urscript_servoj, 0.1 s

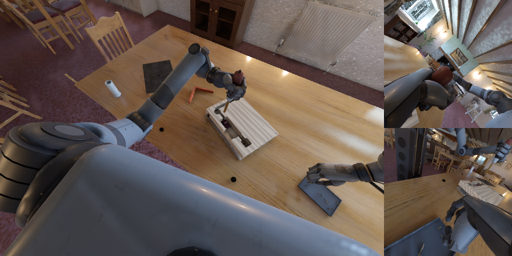R joints -4 68 -8 90 108 -90 -87, 350 -444 40, -24 5 -97, 3 100 5, 1, tips 17 34 108, 25 59 109, 6 44 75, -13 40 67. L joints 29 18 -14 92 119 -93 25, 437 -18 309, -91 -42 1, -42 91 0, 0, tips 38 -58 105, 24 -37 70, 6 -36 70, -12 -32 65. Torso joints 672. Base. Head 21 62. Camera 110 23 647, 44 17 -88, 36 -93 0
servoj([-0.0781, 1.1906, -0.1431, 1.5629, 1.8835, -1.5657, -1.5214]) # right
rq_move(253) # right
set_thumb([0.017, 0.034, 0.108]) # right
set_index([0.025, 0.059, 0.109]) # right
set_middle([0.006, 0.044, 0.075]) # right
set_ring([-0.013, 0.040, 0.067]) # right
servoj([0.5143, 0.3192, -0.2406, 1.6073, 2.0820, -1.6261, 0.4325]) # left
rq_move(255) # left
set_thumb([0.038, -0.058, 0.105]) # left
set_index([0.024, -0.037, 0.070]) # left
set_middle([0.006, -0.036, 0.070]) # left
set_ring([-0.012, -0.032, 0.065]) # left
set_torso([0.672])
set_base([0.000, 0.000, 0.0000])
set_head([0.3657, 1.0858])

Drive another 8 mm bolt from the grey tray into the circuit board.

servoj([0.0136, 1.1791, -0.2340, 1.5489, 1.8332, -1.6693, -1.6475]) # right
rq_move(252) # right
servoj([0.5136, 0.3199, -0.2426, 1.6071, 2.0775, -1.6272, 0.4260]) # left
set_thumb([0.037, -0.062, 0.103]) # left
set_index([0.024, -0.045, 0.057]) # left
set_middle([0.008, -0.044, 0.057]) # left
set_ring([-0.012, -0.042, 0.055]) # left
set_torso([0.674])
set_base([0.000, 0.000, -0.0001])
